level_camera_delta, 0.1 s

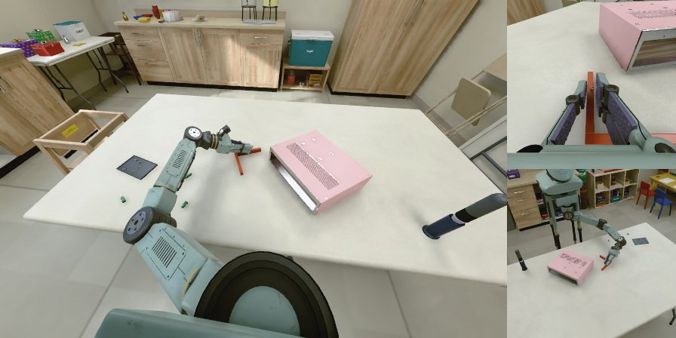R -29 529 599, 87 42 25, 28 0 -96, 14. Base. Camera 573, 0 75 66, 100 0 0

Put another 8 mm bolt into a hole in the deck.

R496504498505500483500
